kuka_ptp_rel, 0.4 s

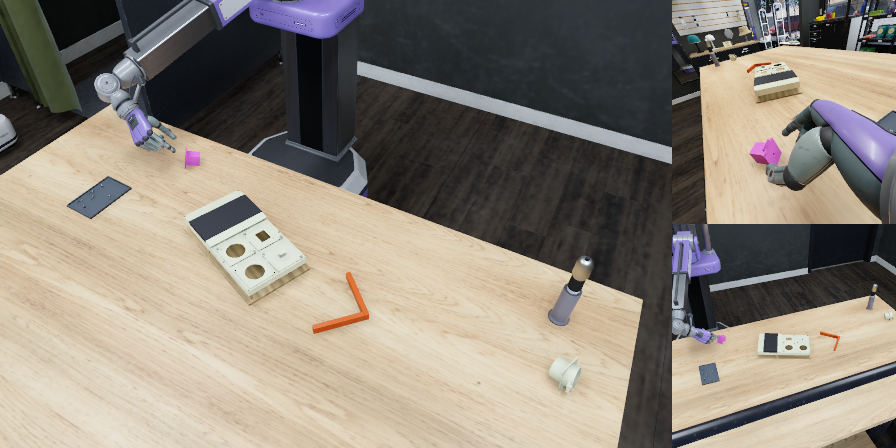R joints 14 75 258 56 -86 -47, 734 15 76, -45 56 -70, 78 62 0, 27, tips 15 16 122, 15 80 123, 6 36 87, -8 31 78, -18 32 70. Torso joints 660. Base. Camera 1632 1032 1021, -63 -33 -71, -47 88 1

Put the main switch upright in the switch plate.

PTP_REL {A1 -0.40, A2 -0.52, A3 2.1, A4 1.02, A5 -0.13, A6 0.56}
GRIP(28.0)
